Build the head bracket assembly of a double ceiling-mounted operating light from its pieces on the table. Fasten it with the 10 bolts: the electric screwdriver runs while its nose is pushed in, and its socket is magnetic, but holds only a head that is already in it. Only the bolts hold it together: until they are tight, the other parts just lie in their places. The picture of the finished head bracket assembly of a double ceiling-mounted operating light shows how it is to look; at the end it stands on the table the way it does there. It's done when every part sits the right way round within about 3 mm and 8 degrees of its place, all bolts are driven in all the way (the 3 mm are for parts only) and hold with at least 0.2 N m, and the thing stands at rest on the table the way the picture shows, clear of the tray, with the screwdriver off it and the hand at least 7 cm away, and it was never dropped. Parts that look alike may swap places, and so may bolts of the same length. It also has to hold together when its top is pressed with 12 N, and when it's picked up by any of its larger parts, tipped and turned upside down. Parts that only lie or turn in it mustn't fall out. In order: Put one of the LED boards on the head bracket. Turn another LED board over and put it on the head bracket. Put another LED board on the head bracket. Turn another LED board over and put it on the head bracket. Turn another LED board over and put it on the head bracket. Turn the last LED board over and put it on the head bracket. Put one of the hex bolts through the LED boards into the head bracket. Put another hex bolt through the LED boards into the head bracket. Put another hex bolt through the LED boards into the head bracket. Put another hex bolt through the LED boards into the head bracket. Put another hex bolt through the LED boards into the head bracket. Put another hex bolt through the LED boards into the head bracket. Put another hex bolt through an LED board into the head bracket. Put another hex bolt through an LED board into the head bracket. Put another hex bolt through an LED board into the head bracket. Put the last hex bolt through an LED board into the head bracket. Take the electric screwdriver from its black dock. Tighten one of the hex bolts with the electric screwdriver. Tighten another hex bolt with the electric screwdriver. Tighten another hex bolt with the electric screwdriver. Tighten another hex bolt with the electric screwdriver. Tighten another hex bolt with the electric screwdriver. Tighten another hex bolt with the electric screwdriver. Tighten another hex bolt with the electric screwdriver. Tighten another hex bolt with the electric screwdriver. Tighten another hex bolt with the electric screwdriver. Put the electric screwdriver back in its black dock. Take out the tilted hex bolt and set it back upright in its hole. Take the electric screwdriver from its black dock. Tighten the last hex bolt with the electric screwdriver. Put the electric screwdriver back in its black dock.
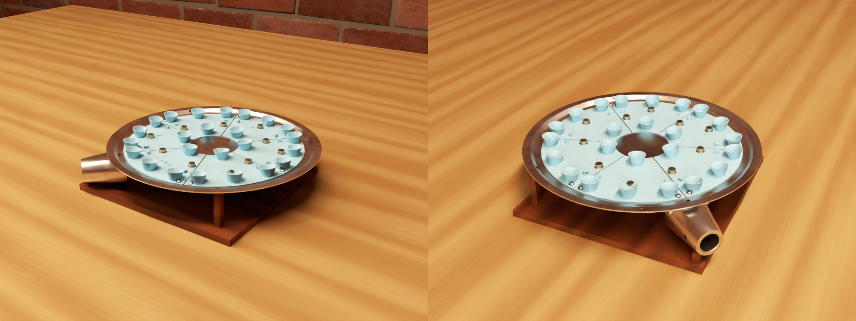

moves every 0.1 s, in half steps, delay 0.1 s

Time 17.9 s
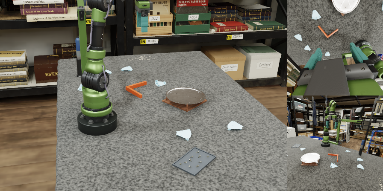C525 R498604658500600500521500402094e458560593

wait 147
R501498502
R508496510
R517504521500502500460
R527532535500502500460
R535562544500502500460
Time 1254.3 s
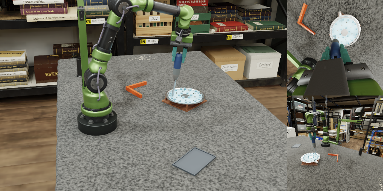C525 R540635636493599514599509490034e477564591

R492500507495524498500
R492500507495526498500
R493500509495526498500
R493500509495526498500
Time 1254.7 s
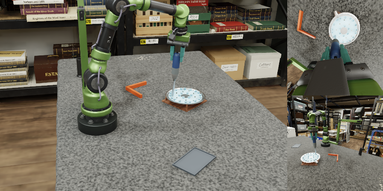C525 R538635637498599511596505471034e474564592

R495500509495526498500
R495500509495524498500
R496500506496520500500
R496500506497518499500
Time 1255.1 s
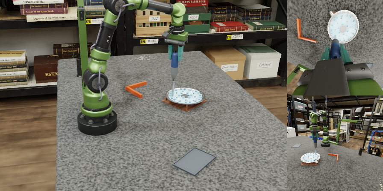C525 R537635639501600506589502454034e473563593

R498500505497514499500
R498500505497508499500
R499500503500504500500
R500502500
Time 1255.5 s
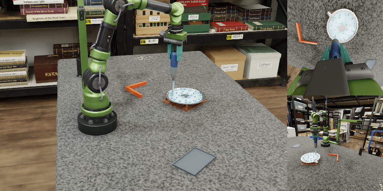C525 R537635640503600504584500446034e472563594

hold
hold
hold
hold
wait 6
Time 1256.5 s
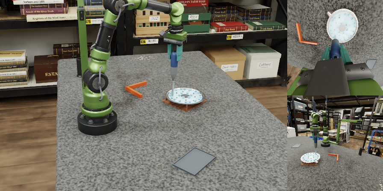C525 R537635640503600504584500446034e472563594

hold
hold
hold
hold
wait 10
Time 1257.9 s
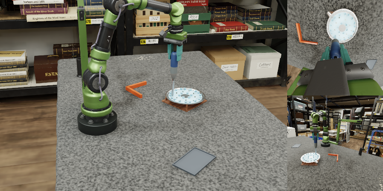C525 R537635640503600504584500446034e472563594

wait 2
R500504500
R500508500
R500510500
R500512500
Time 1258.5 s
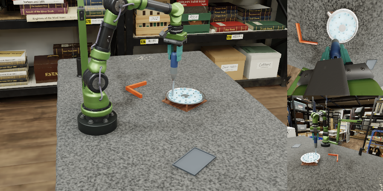C525 R537636640503600504584500446034e472563594

R500514500
R498512501
R498512501
hold
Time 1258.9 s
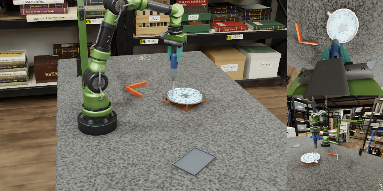C525 R537637640503600504584500446034e473563594

hold
R500512500
hold
hold
